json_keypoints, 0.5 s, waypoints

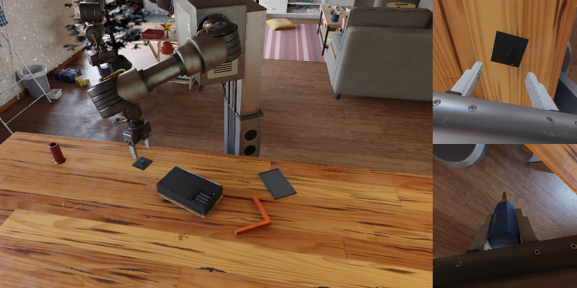R 461 -271 261, -1 0 -100, 94 34 -1, 34. L 380 105 82, -1 1 -100, -72 -69 0, 72. Base. Camera 388 1143 892, -24 -75 -62, -95 32 -2
{"right": {"points": [461.5, -271.3, 381.0, 435.2, -280.3, 261.2, 486.2, -261.9, 260.9]}, "left": {"points": [381.0, 104.5, 202.4, 347.2, 73.6, 82.3, 413.5, 137.1, 82.4]}, "base": [0.0, 0.0, 0.000]}

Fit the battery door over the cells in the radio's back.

{"right": {"points": [460.9, -270.6, 382.3, 450.7, -273.8, 262.4, 469.6, -267.0, 262.3]}, "left": {"points": [388.7, 91.6, 167.0, 355.3, 60.4, 47.0, 422.2, 123.2, 47.1]}}
